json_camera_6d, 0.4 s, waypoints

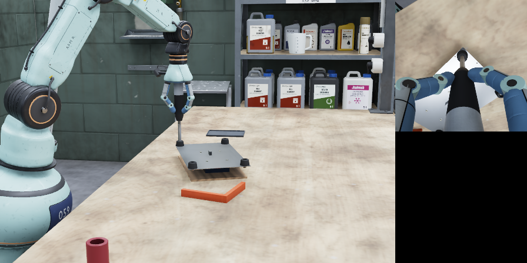R -63 -76 1856, 0 98 20, 91 -9 40, 24, tips 0 -18 145, 20 7 146, -16 12 146. Base. Camera 1244, -1 -98 -21
{"arm": {"position": [-0.063, -0.076, 1.856], "rotation": [-0.413, -0.185, 0.892, 0.911, -0.086, 0.403], "gripper": 0.024, "thumb": [0.000, -0.018, 0.145], "index": [0.020, 0.007, 0.146], "middle": [-0.016, 0.012, 0.146]}, "base": [0.000, 0.000, 0.000]}

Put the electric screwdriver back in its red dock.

{"arm": {"position": [-0.063, -0.080, 1.855], "rotation": [-0.412, -0.188, 0.891, 0.911, -0.086, 0.404], "gripper": 0.009, "thumb": [0.000, 0.008, 0.129], "index": [-0.016, -0.009, 0.119], "middle": [0.016, -0.010, 0.119]}, "base": [0.000, 0.000, 0.000]}
